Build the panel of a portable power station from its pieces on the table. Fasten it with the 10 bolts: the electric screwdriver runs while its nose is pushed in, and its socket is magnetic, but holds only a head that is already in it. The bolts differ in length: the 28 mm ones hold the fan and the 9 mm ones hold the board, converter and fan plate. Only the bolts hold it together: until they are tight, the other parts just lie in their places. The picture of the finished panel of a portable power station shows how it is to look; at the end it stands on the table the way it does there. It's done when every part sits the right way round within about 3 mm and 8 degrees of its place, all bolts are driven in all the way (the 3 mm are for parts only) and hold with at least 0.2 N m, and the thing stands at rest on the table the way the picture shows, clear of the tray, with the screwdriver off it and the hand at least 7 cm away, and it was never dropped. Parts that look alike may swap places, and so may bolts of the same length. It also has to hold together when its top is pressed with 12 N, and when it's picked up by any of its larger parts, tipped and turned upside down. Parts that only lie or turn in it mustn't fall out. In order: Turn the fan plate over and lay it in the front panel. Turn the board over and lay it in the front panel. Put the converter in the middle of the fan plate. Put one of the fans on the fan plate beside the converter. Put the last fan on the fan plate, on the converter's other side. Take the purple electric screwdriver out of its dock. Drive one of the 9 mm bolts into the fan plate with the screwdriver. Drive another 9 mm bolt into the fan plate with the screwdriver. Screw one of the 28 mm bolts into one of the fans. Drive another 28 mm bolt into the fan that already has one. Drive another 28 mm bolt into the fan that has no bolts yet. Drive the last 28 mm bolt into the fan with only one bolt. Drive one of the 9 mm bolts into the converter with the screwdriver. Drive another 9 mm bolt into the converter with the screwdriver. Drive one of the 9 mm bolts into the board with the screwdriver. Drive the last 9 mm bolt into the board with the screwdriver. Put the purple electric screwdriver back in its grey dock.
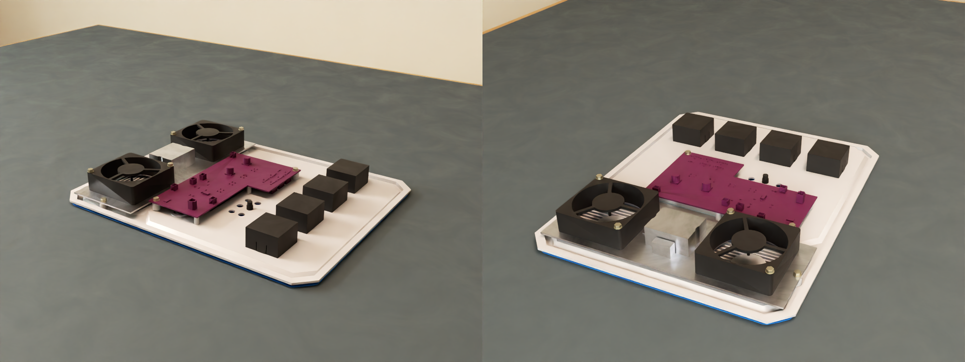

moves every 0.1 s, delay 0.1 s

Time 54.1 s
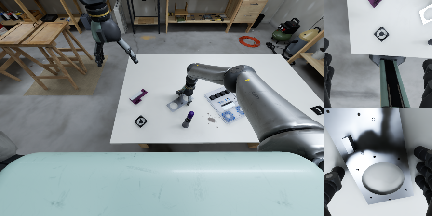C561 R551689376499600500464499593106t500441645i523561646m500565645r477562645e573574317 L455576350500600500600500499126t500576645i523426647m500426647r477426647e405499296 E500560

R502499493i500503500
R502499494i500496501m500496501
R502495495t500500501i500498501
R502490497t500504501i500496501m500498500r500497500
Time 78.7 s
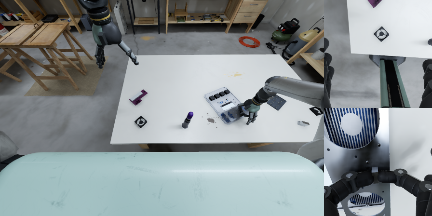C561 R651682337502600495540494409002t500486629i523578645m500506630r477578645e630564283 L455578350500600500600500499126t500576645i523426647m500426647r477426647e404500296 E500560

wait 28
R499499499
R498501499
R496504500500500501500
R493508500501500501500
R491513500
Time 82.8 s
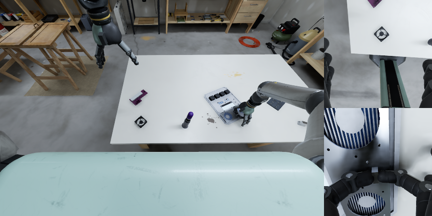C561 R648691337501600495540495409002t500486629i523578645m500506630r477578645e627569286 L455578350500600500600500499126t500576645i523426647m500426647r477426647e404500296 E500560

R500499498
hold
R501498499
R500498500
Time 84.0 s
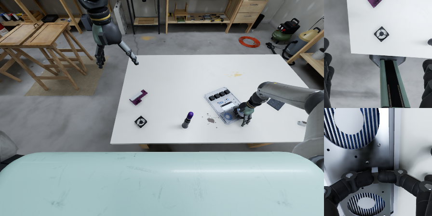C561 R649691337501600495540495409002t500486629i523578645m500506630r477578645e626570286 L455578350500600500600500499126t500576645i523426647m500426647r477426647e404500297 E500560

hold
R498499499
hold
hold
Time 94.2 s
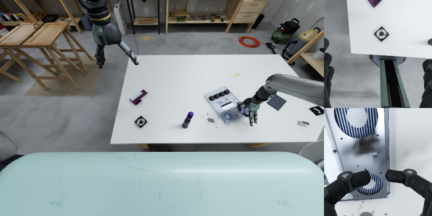C561 R648679337501600496540495409018t500481629i523599632m500517630r477603629e631562282 L455578350500600500600500499126t500576645i523426647m500426647r477426647e404501297 E500560

L499508499
L498510499e503513501
L498513499e503515501
R499498498 L499516498e503519501
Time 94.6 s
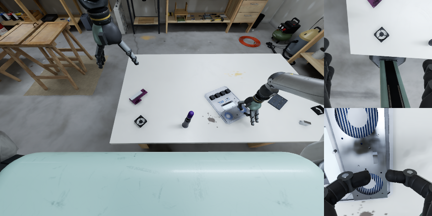C561 R648674337501600496540495409018t500481629i523599632m500517630r477603629e633559280 L455578350500600500600500499126t500576645i523426647m500426647r477426647e404501296 E500560

L499516499e502519502
L499519499e502520502
L499520499e502520502
R499499499 L499519498e502520501
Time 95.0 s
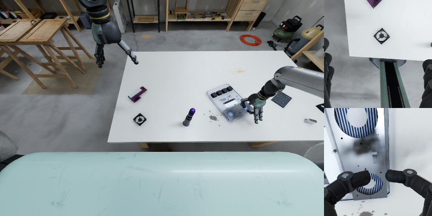C561 R648665337501600496540496409018t500481629i523599632m500517630r477603629e635555277 L455578350500600500600500499126t500576645i523426647m500426647r477426647e404501297 E500560

L499518498e502519501
L498517498e502518501
L499513499
L499511499e502513502
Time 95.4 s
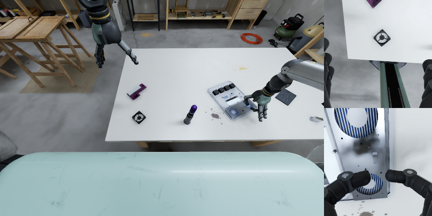C561 R648658337501600496540496409018t500481629i523599632m500517630r477603629e636551275 L455578350500600500600500499126t500576645i523426647m500426647r477426647e404500296 E500560

R499500499 L499508499
L499505499
hold
hold
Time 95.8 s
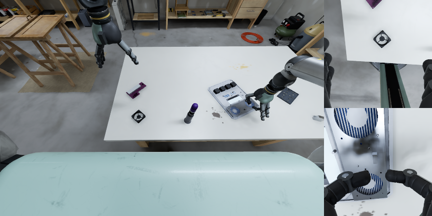C561 R648655337501600496540496408018t500481629i523599632m500517630r477603629e636550275 L455578350500600500600500499126t500576645i523426647m500426647r477426647e404500297 E500560

L498500498
hold
hold
hold
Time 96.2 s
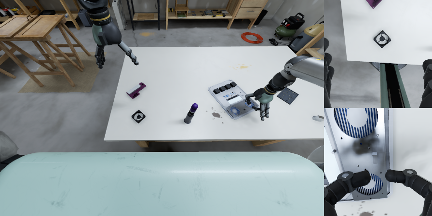C561 R648656337501600496540495409018t500481629i523599632m500517630r477603629e636550275 L455578350500600500600500499126t500576645i523426647m500426647r477426647e404501297 E500560

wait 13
R499497499 L499501499500499500500t500497500i500503500m500503500r500503500
R500493499 L499505501500495500500t500494500i500506500m500506500r500506500e505500500
R498487499500502500500e500495500 L498510503500489500500t500491500i500509500m500509500r500509500e506498499
R492479498500506500500 L496516505500483500500t500490500i500510500m500510500r500510500e506498501
R484472498501513500500 L494522508501477500500t500495501i500501500m500501500r500501500e506499503
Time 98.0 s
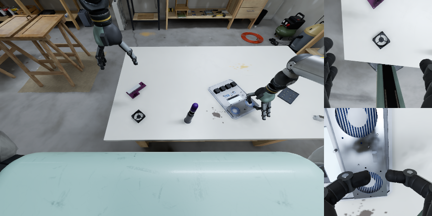C561 R648651337501600496538495408018t500481629i523599632m500517630r477603629e637547273 L455581351499600499599501511116t500568645i523434647m500434647r477434647e405499296 E500560

R472471496501522499500 L493530511501470500500t500489502i500505501m500505501r500505501
R463471495501529499500 L493534513501465500500t500478503i500511502m500511502r500511502e501519515
R459470495501532499500 L492537514501463500500t500472501i500516502m500516502r500516502
R459470495500533499500e499487500 L492537513501464500500t500476500i500513501m500513501r500513501
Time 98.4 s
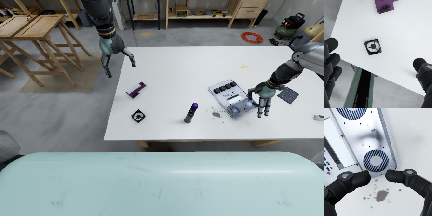C561 R635639336501600497503497400018t500481629i523599632m500517630r477603629e639544268 L452594357499600500584501554092t500553648i523443648m500443648r477443648e406505302 E500560

R459470494500534500500e497481503 L493538514501463500500t500485498i500509500m500509500r500509500
R459471494501533500500e496481504 L493537515501463500500t500520497i500490498m500490498r500490498
R459472494501533500500e495481506 L493537514501463500500t500524497
R460472494500533500500e493479507 L493536513501464500500
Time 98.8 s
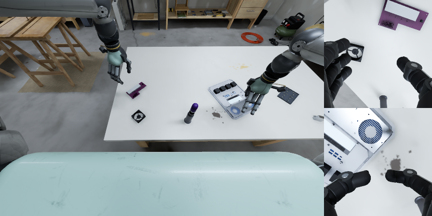C561 R617626334501600498454499411018t500481629i523599632m500517630r477603629e638537268 L450612364499600500542501591081t500546647i523448648m500448648r477448648e406518309 E500560

R460471494500533501500e491477508 L493537514502464500500
R460470493501533501500e490476509 L493538514501463500500
R461470494501533500500e489475510 L493535514501463500500e505533512
R463473494500532500500e486475511 L493536513502463500500t500502500
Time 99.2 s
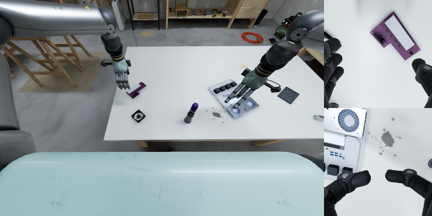C561 R600614332501600500417500444018t500481629i523599632m500517630r477603629e635527271 L447628370499600500487500599102t500560645i523440647m500440647r477440647e408531314 E500560

R468478495500527501500e486477510 L492537513502464500500
R473481497500521501500e487478508 L494536513501466500500
R482487497500514501500 L496534509501474500500
R489492498500509501500 L497530506501483500500
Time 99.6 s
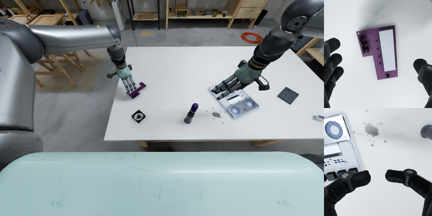C561 R588605331500600500403500478018t500481629i523599632m500517630r477603629e631518274 L445644376498600500439499579104t500562645i523440647m500440647r477440647e412544317 E500560

R495496499 L498520502501492500500
R499498498500501500500 L500512499
R500499498 L500505499
hold
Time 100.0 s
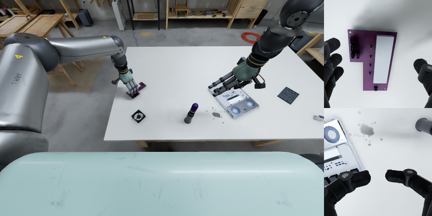C561 R586603331500600500401500483018t500481629i523599632m500517630r477603629e630518274 L444653378498600501430498572104t500562645i523440647m500440647r477440647e413549318 E500560

hold
hold
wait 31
L500500498
L501503497
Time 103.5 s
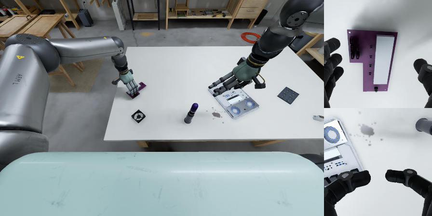C561 R586603331500600500401500483018t500481629i523599632m500517630r477603629e630518274 L444653378498600501431498572104t500562645i523440647m500440647r477440647e413549318 E500560

L503508497
L506516496
L506521495
L504522495
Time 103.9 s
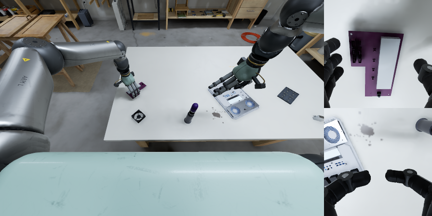C561 R586603331500600500401500483018t500481629i523599632m500517630r477603629e630518274 L446660376498600501431498572104t500562645i523440647m500440647r477440647e414553318 E500560

L501518498
L499513498
L499508498
hold
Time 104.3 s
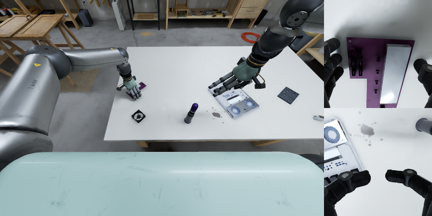C561 R586604331500600500401500483018t500481629i523599632m500517630r477603629e630518274 L447666376498600501431498572104t500562645i523440647m500440647r477440647e416557319 E500560

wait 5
L499500499
L499501499
hold
L500501499501500500500
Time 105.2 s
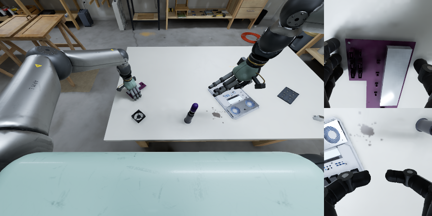C561 R586603331500600500401500483018t500481629i523599632m500517630r477603629e630518274 L447666376498600501431498572104t500562645i523440647m500440647r477440647e416557319 E500560

hold
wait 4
R499499499 L500500499t500498500r500501500
Lt500494500i500504500m500504500r500504500
Lt500491500i500507500m500507500r500508500
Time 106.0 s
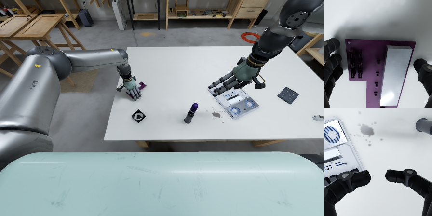C561 R586603331500600500401500483018t500481629i523599632m500517630r477603629e630518274 L447666376499600501431498572103t500561645i523440647m500440647r477440647e415557319 E500560

L499500499t500489500i500510500m500511500r500510500
Li500511500m500512500r500511500
Lt500503500i500499500m500499500r500499500
Lt500501501i500499500m500498500r500498500
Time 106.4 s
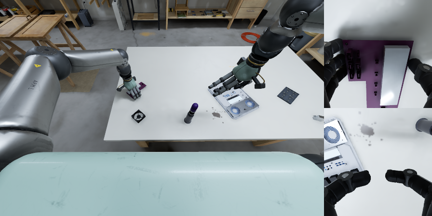C561 R586604331500600500401500483018t500481629i523599632m500517630r477603629e630518274 L447666376499600502431498572085t500552645i523449647m500450646r477450646e415557319 E500560

Lt500500501r500498501
Lt500492500i500505500m500504500r500505500
Lt500491500i500506500m500506500r500506500
L499499499500500500500t500491500i500507500m500506500r500507500
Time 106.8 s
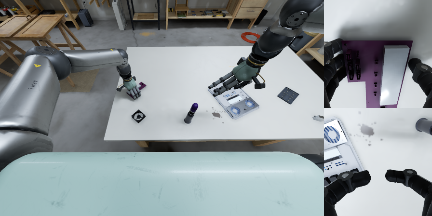C561 R586603331500600500401500483018t500481629i523599632m500517630r477603629e630518274 L447666376499600502431498572085t500552645i523449647m500449647r477449647e415557318 E500560

Lt500491500i500506500m500506500r500506500
Lt500491500i500506500r500505500
Lt500493500m500504500
Lt500496500m500502500
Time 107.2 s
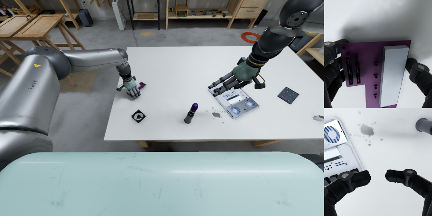C561 R586603331500600500401500483018t500481629i523599632m500517630r477603629e630518274 L447666376498600502431498572074t500547645i523454646m500455646r477456647e415557318 E500560

Lt500496499i500503500m500502500r500502500
Li500503500m500503500r500503500
Li500503500
Li500503500m500503500
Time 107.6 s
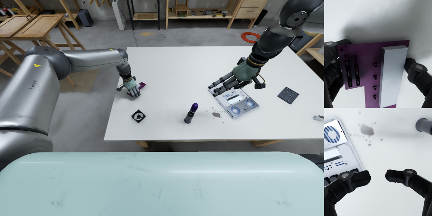C561 R586603331500600500401500483018t500481629i523599632m500517630r477603629e630518274 L447666376498600502431498572070t500545645i523456646m500457646r477458647e415557318 E500560

Lt500497500m500502500
L500500499498500498500t500493500i500504500m500503500r500503500
L500500500496500496500t500490500i500505500m500504500r500505500
L500499499494500494500t500489500i500505500m500504500
L501498497492500492500t500488499i500506500m500505500r500505500
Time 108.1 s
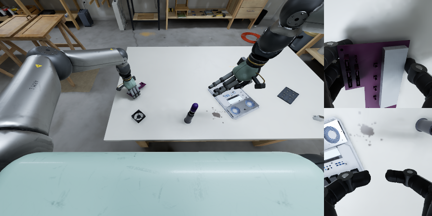C561 R586603331500600500401500483018t500481629i523599632m500517630r477603629e630518274 L447666376502600498430503572068t500545645i523458646m500459646r477460647e417558319 E500560

L503497495490500490500
L505497493489500489500
L507497491490500490500
L509498489491501491500
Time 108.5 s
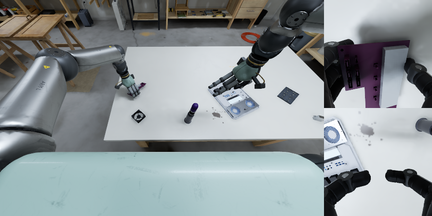C561 R586604331500600500401500483018t500481629i523599632m500517630r477603629e630518274 L448664375515597484432522570067t500545645i523459646m500460646r477461647e422560320 E500560

L511498488492500491500
L512499487492500492500i500505500
L512500486493500493500
L513501484495501495500
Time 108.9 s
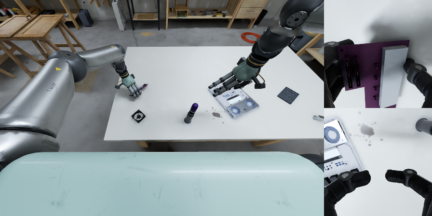C561 R586603331500600500401500483018t500481629i523599632m500517630r477603629e630518274 L453662371526593474435537566067t500544645i523459646m500460646r477461647e427563321 E500560

L512501483496501496500
L510502484496500497500m500504500
L507502487
L507502489498500498500
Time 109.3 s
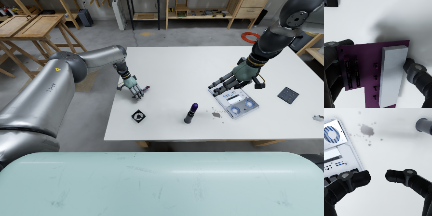C561 R586603331500600500401500483018t500481629i523599632m500517630r477603629e630518274 L457662366529591470437542565066t500544645i523459646m500460646r477461647e424562320 E500560

L503502492t500495500i500502500m500502500r500502500
L499501496t500501500i500500501m500500501r500500501
L496500499500500500500i500499500m500499500r500499500
L493498502503500503500t500501500m500499500
